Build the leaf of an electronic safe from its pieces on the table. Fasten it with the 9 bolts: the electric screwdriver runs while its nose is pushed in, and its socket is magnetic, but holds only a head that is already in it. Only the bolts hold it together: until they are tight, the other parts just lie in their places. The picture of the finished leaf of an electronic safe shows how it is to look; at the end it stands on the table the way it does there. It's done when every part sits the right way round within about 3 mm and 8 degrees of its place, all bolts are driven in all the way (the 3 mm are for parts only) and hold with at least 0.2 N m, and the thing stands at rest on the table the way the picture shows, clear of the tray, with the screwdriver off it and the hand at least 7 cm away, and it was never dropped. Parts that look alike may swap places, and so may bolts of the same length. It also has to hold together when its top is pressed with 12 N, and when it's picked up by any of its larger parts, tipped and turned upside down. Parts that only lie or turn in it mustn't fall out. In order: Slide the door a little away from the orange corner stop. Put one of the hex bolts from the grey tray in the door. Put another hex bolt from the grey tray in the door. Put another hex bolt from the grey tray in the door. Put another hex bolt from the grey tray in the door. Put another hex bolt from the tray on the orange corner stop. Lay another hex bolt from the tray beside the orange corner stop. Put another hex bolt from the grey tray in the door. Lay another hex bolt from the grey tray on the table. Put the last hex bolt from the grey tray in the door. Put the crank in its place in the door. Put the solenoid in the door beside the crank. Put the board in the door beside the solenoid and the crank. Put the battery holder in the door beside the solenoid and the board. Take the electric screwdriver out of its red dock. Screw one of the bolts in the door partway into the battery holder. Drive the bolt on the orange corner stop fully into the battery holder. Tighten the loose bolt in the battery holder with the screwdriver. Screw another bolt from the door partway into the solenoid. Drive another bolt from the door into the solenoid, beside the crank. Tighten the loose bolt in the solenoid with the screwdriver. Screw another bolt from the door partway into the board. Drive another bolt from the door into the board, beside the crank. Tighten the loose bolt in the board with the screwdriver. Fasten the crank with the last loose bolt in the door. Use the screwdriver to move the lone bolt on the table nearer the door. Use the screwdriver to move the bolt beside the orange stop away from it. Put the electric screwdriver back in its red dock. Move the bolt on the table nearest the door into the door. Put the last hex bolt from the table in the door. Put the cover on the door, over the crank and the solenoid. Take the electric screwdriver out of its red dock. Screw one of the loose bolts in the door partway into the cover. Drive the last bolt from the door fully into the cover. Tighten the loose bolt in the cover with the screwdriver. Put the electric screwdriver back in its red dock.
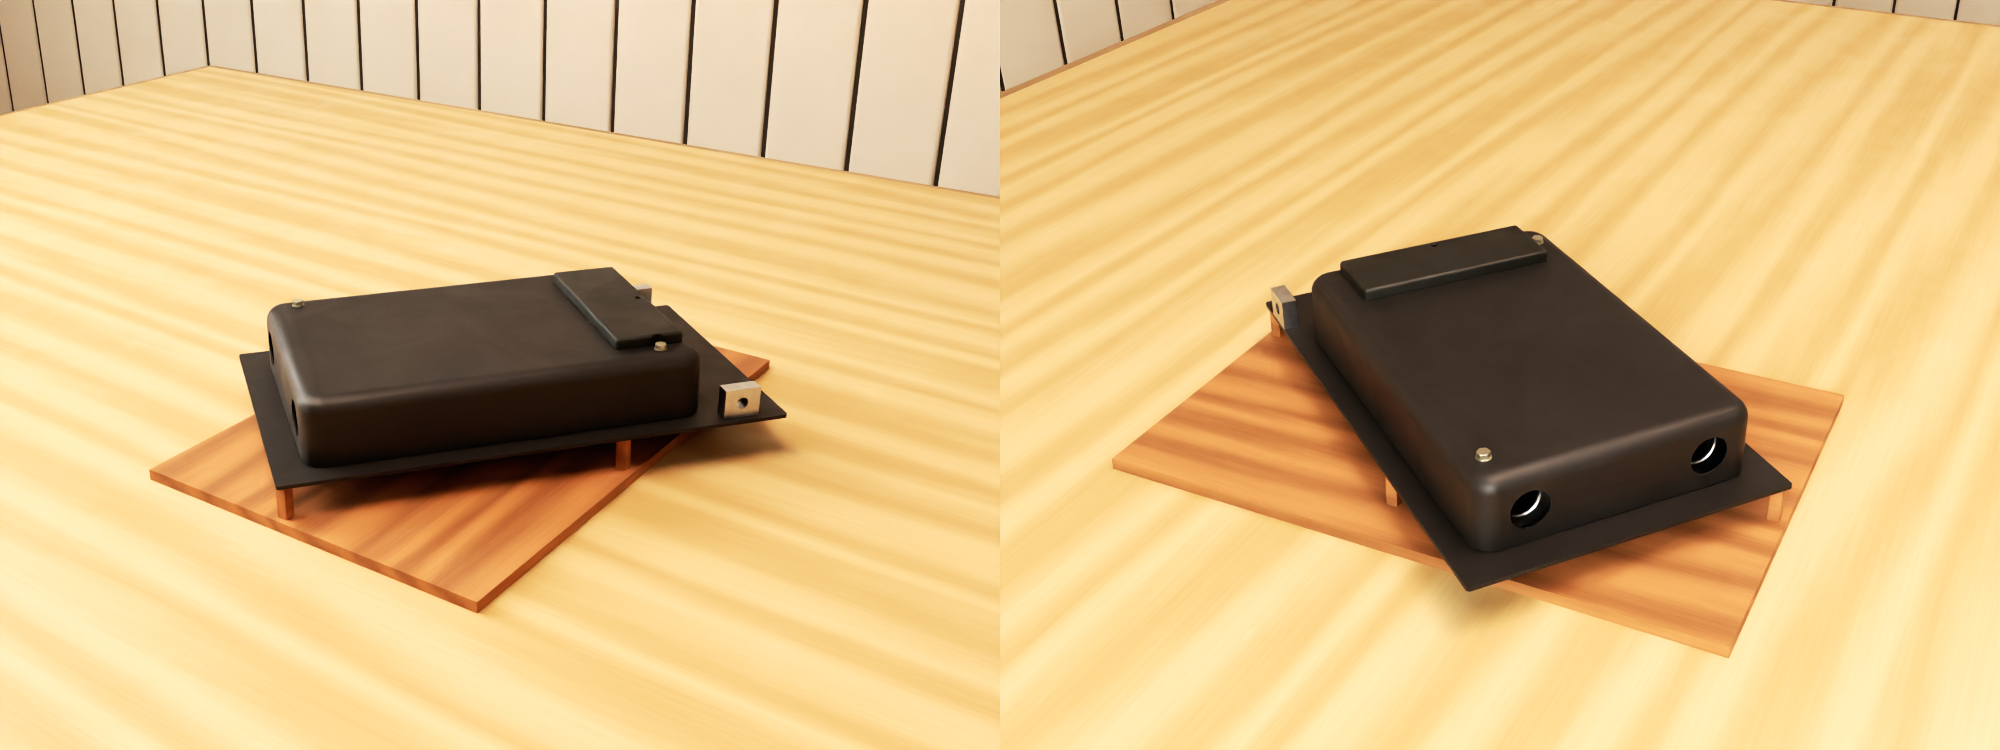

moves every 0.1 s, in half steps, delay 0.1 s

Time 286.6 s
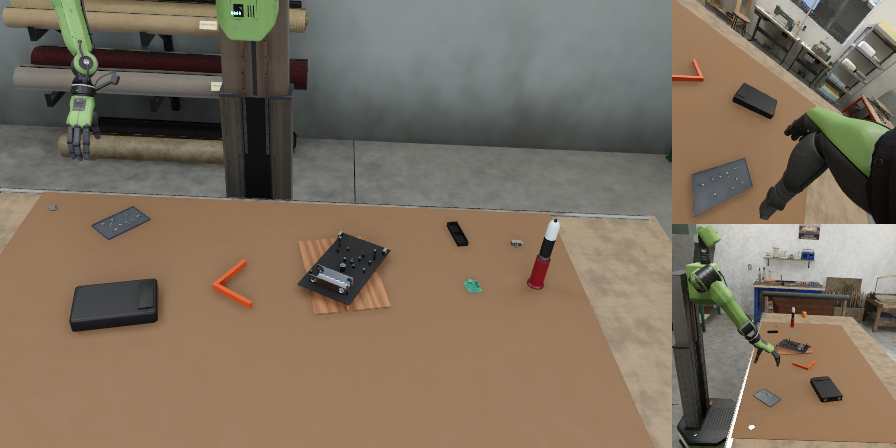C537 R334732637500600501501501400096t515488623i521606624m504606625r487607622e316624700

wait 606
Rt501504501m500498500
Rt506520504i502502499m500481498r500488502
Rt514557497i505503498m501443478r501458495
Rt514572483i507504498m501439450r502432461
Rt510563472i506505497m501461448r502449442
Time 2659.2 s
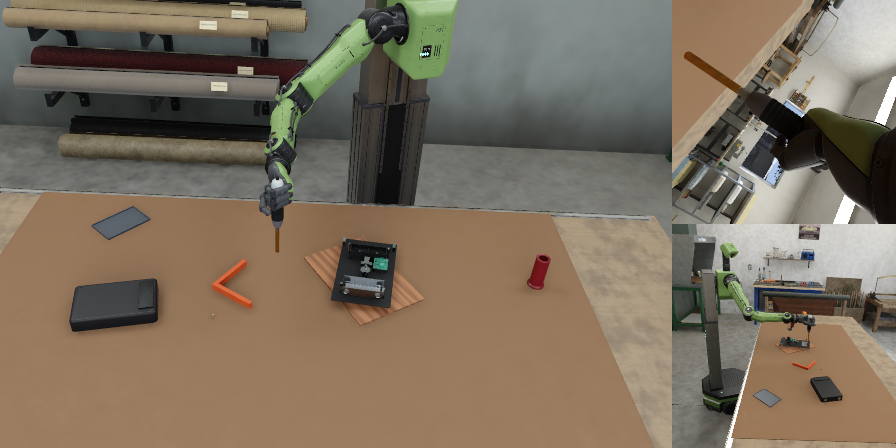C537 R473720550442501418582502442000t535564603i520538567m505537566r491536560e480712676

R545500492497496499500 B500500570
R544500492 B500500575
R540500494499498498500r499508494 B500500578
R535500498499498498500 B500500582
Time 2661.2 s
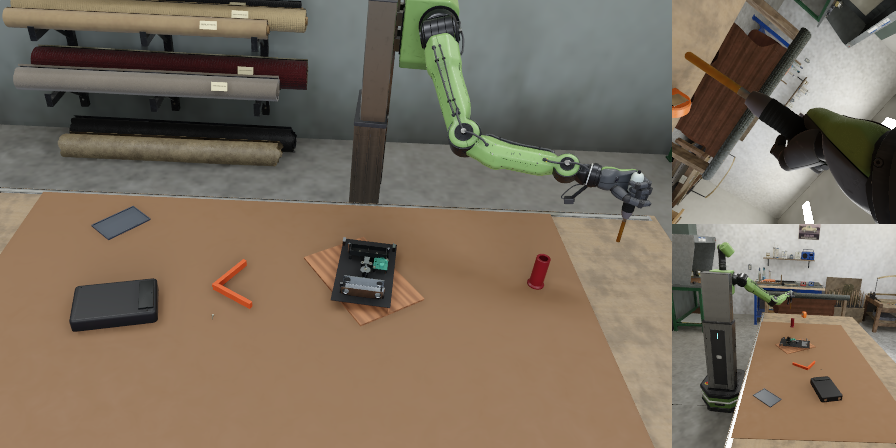C537 R713721583549500413587501549000t535564603i520538566m506537566r490536559e601714642

R465496467502502504500 B500500539
R466496463502502504500 B500500532
R465496461503504505500m499511494 B500500523
R465496459 B500500516
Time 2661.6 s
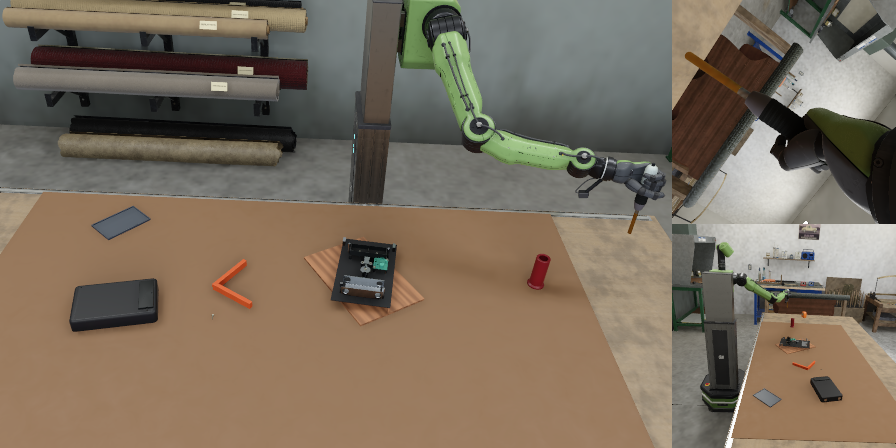C537 R723720589555502417583503555000t535564603i520538566m506537566r490536559e608710642

R465496455503504506500i500507492 B500500508
R467496456503504506500
R472496463504504504500
R480496475503502503500
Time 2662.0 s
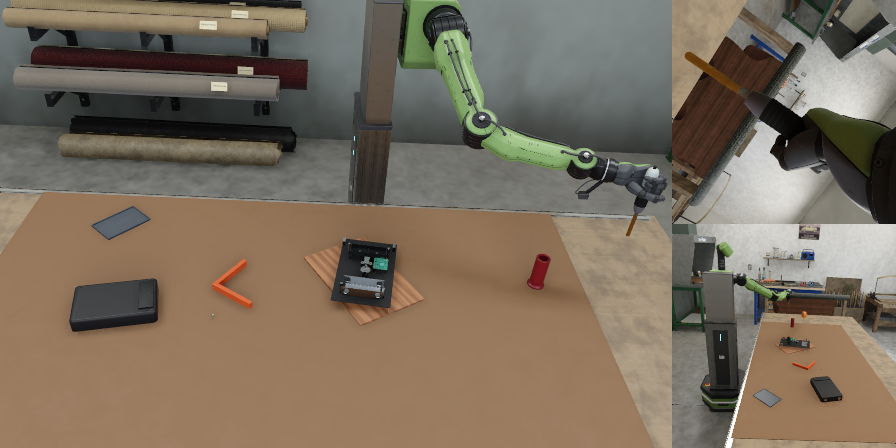C537 R719720583554505416584504554000t535564603i520538567m505537566r490536559e606705639

R489498486
hold
R499498501501502501500
hold
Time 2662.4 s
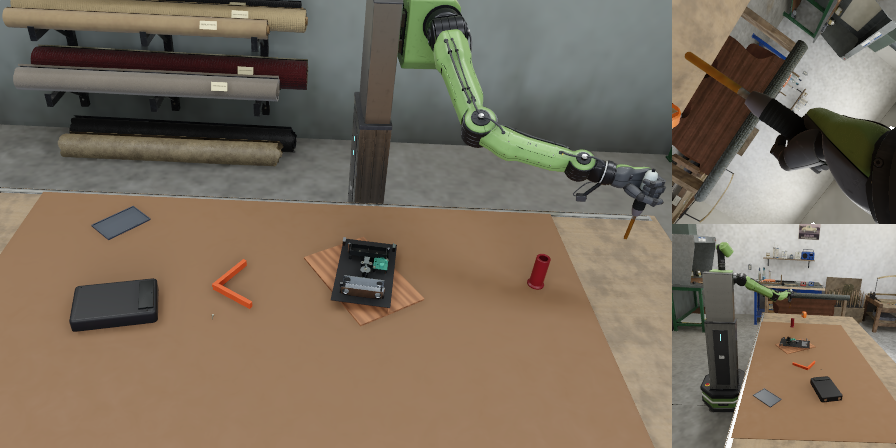C537 R717720581554505416584504554000t535564603i520538567m505537566r490536559e605704638

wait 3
R499498501
B499500500
B494500499
R497498500i501506492 B487500499
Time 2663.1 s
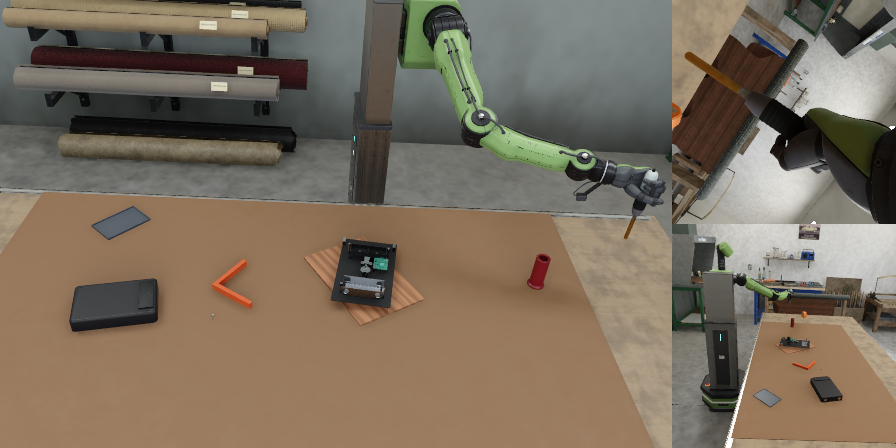C537 R717720580553505415585504553000t535564603i520538567m505537566r490536559e605704638

R493496499 B478500498
R490494499 B471500497
R490494496 B463500496
R491496497501500501500 B457500496
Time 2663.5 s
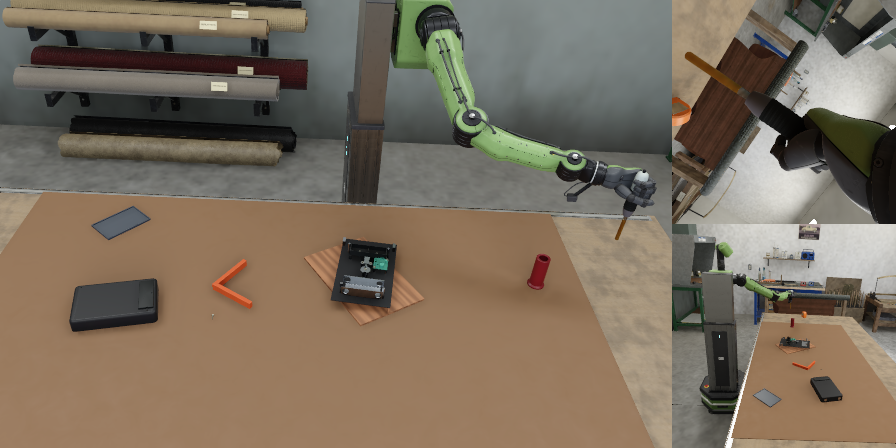C537 R708720579552505415585504552000t535564603i520538567m505537566r490536559e597704637

R493498496 B450500495
R493496499 B445500494
R491496497 B439500493
R493496499501500501500 B435501493
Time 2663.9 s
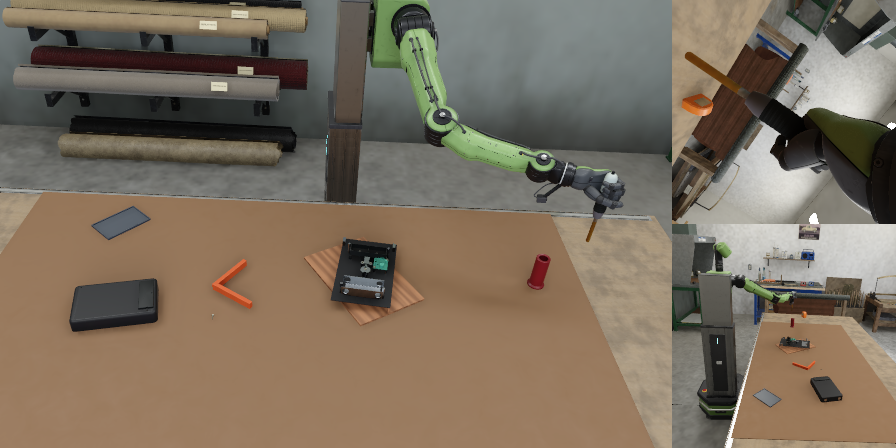C537 R686720575551505414586505551000t535564603i520538567m505537566r490536559e575703636

R494498497 B431501493
B429500494
R500496506 B426500495
R500496506 B424501492
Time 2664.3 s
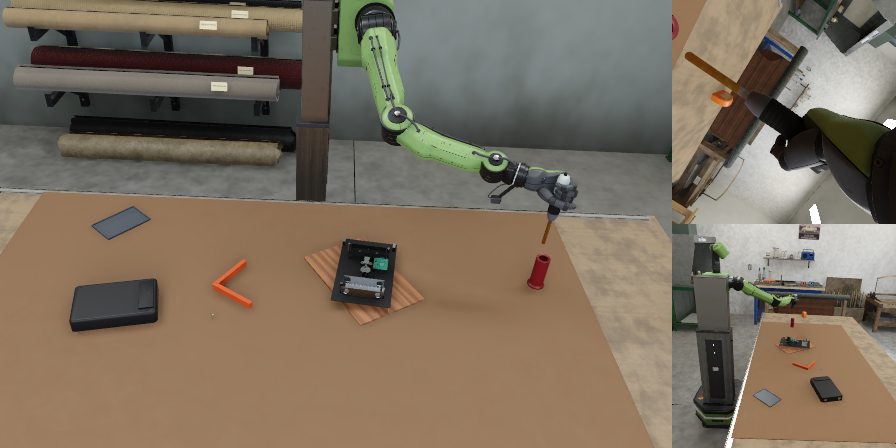C537 R653720571549506413587505549000t535564603i520538567m505537566r490536559e545703634

R496498499 B424501491
B424501493
R500496503 B425500494
Re500500500 B427500494
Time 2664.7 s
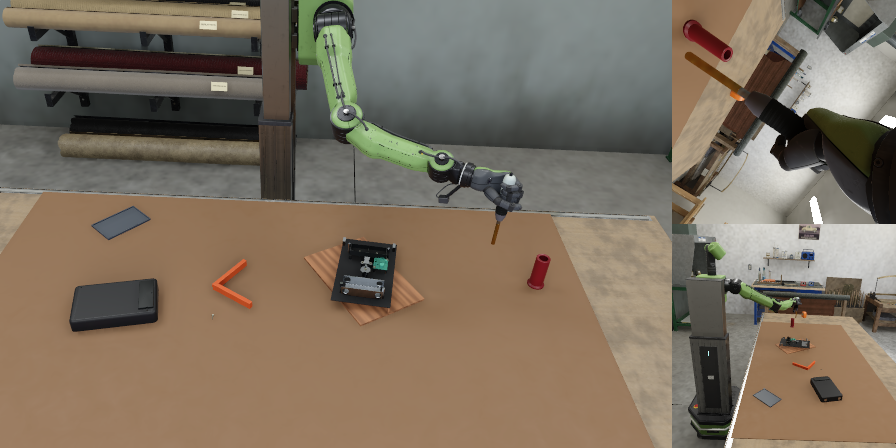C537 R617720567547505412588504547000t535564603i520538567m505537566r490536559e511703633

Re497504497 B431500493
R499504502e492510493 B434501492
B438501493
R499500502 B443500495
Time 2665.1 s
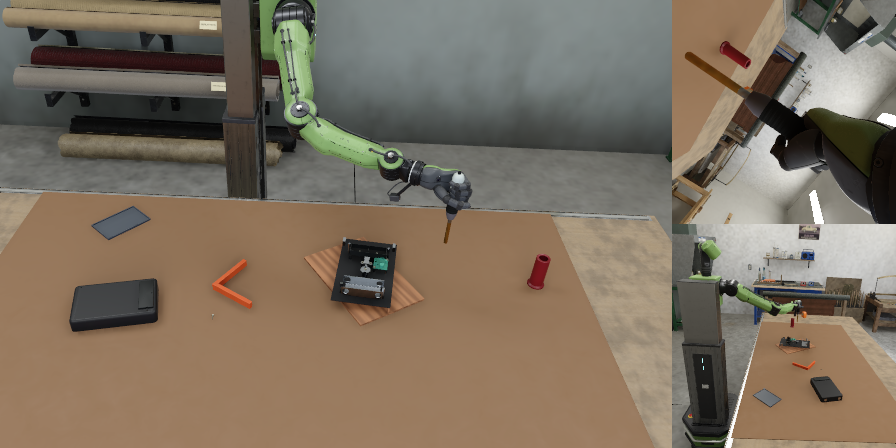C537 R585720565545505411589505546000t535564603i520538567m505537566r490536559e480703634

R505494509 B449500497
R508498512 B455500496
B461500496
B468500497
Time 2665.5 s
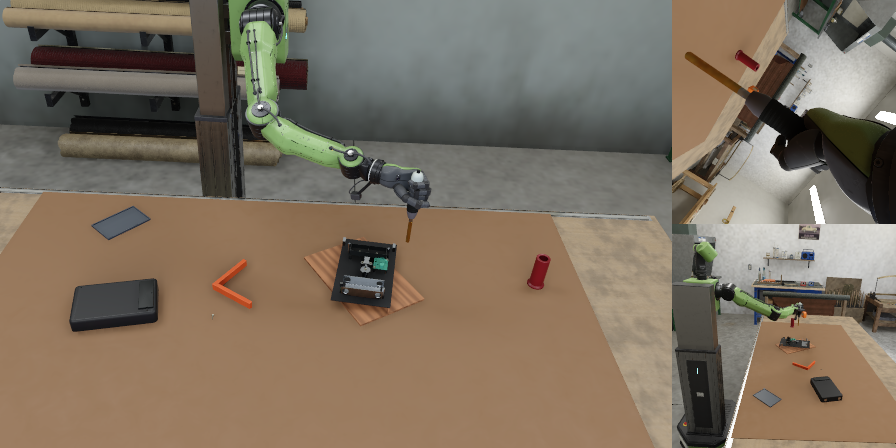C537 R559719565544505410590505544000t535564603i520538567m505537566r490536559e452703634

R502500501 B476500497
R505500504 B484500498
R507500508e500502500 B492500499
B497500496
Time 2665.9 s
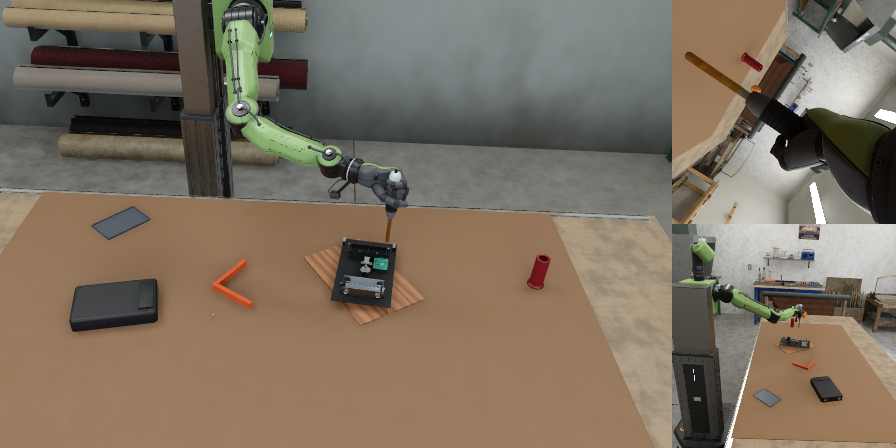C537 R549720564543505410590504544000t535564603i520538567m505537566r490536559e445703634

R495502493 B500500486
R472494467503504503500 B500500472
R446498445503506505500 B500500457
R432498437504508505500 B500500445
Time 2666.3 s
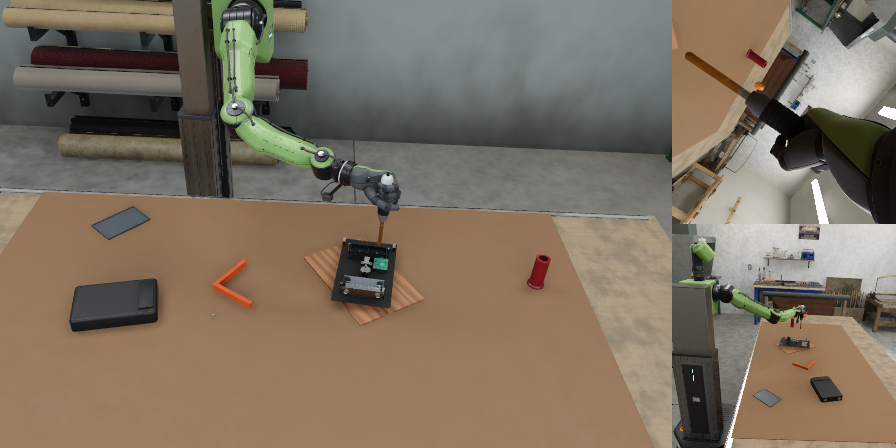C537 R536720554537507407593505537000t535564603i520538567m505537566r490536559e434701631

R429500438504510505500 B500500435
R435500446503508502500 B500500428
R444500461503506502500 B500500423
R454500475502506501500 B501500421
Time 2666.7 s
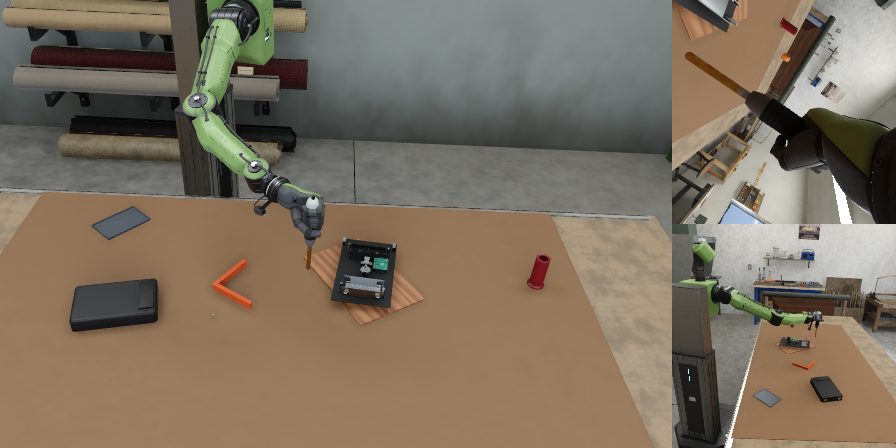C537 R488720528516509402598507517000t535564603i520538567m505537566r490536559e414697629

R469500486 B500500422
R491498497 B500500426
R512496508 B500500433
R533494514500498500500 B500500442
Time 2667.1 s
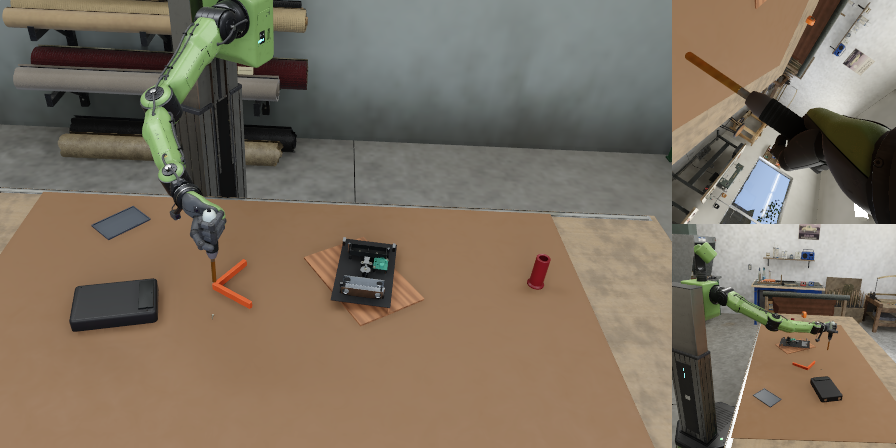C537 R429721516491509401599507492000t535564603i520538566m505537566r490536559e386696632

R555494519500494500500 B500500453
R573494524500492500500i500506491 B500500466
R586494525498492498500e510520503 B500500481
R596496526496490498500
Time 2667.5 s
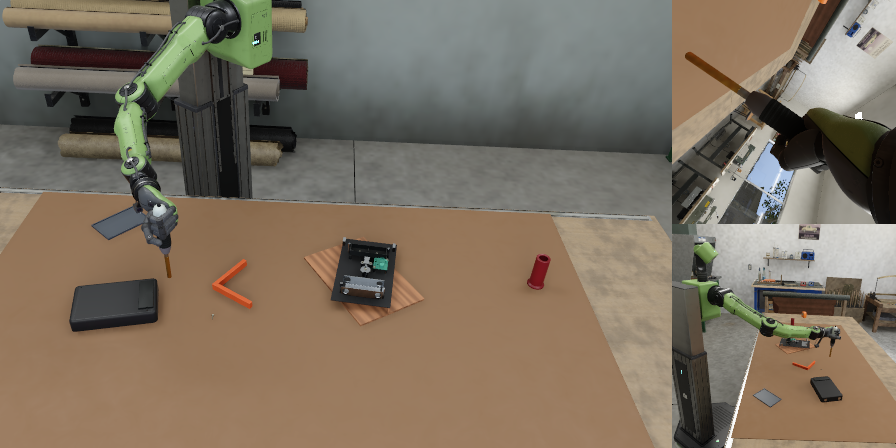C537 R406720520481508402598507481000t535564603i520538566m505537566r490536559e369699639

R590494526496490498500
R570502522498494498500
R539498513498496498500
R513498507i500507492
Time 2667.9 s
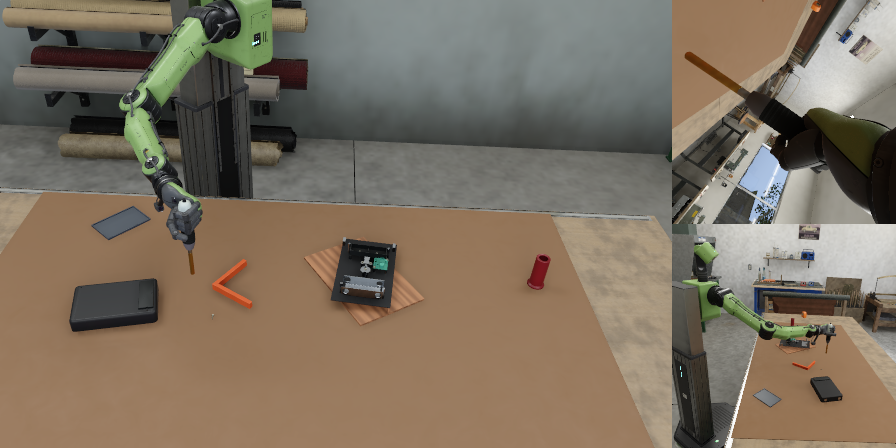C537 R422720524485505401599504486000t535564603i520538566m505537566r490536559e374704640

R502498504
hold
hold
hold
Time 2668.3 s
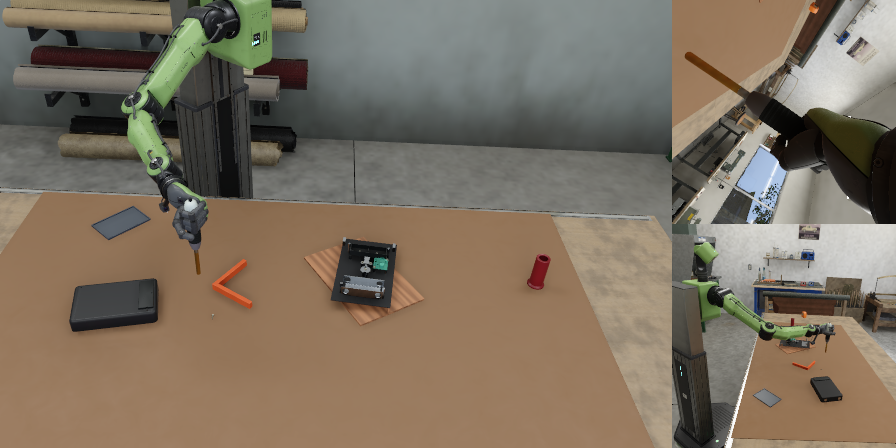C537 R423720524486505401599504487000t535564603i520538566m505537566r490536559e374704640

hold
R500498502i501507492
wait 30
Rm500511495
hold
hold
hold
hold
hold
hold
hold
hold
hold
hold
hold
hold
R500502502i501506492m499510494
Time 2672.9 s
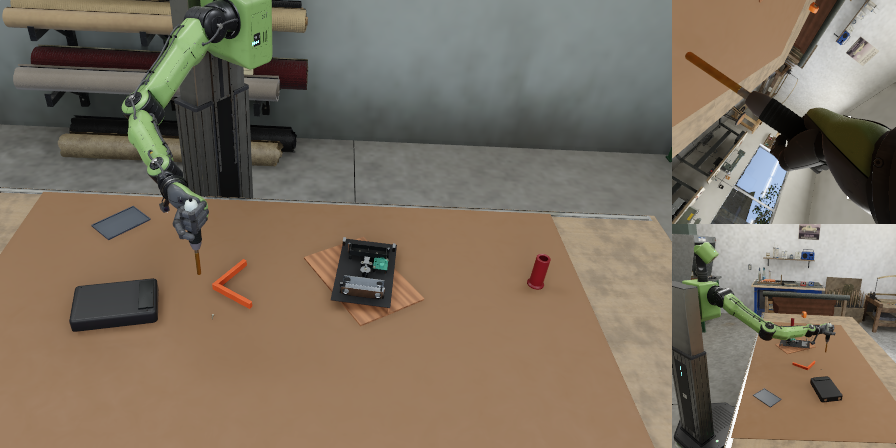C537 R423720524486505401599504487000t535564603i520538566m506537566r490536559e374704640

R500514502e498514500
R500530502e498532500
R500546502e496548500
R500554502e496556500
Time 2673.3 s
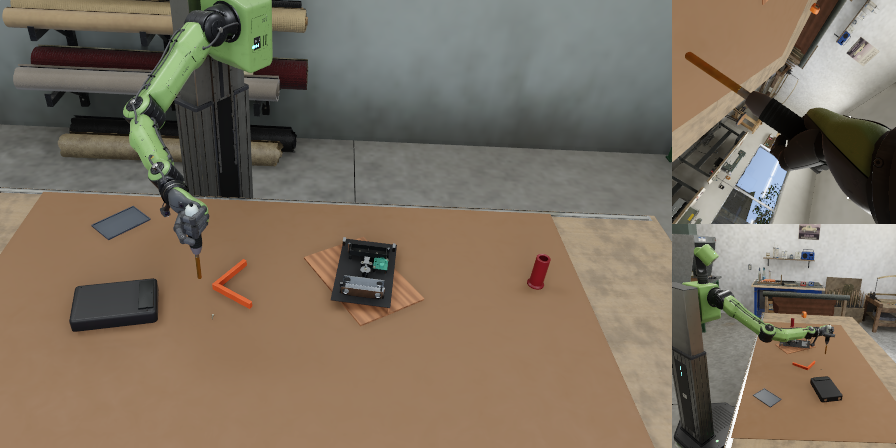C537 R423725524486505401599504487000t535564603i520538566m505537566r490536559e374708640

R500558502e496562500
R500558502e494564499
R502552504e492562499
R502542504e490552497
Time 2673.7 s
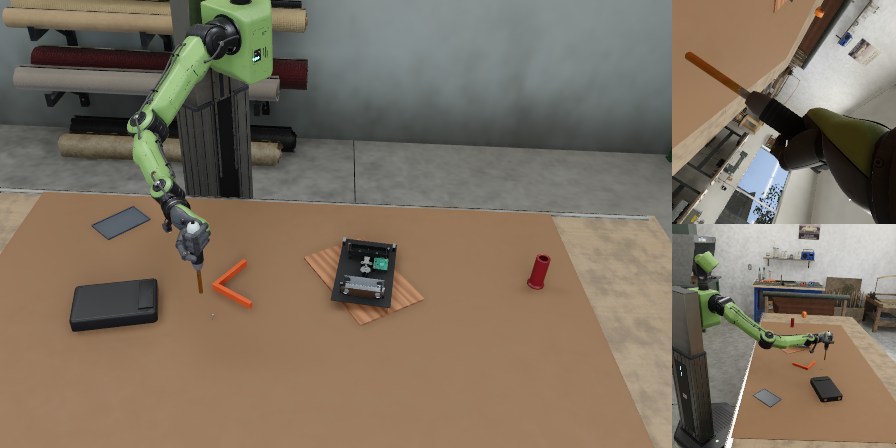C537 R423738524486505401599504487000t535564603i520538566m505537566r490536559e375722640

R500526502m500511494e488538497
hold
R500500504
R500496504
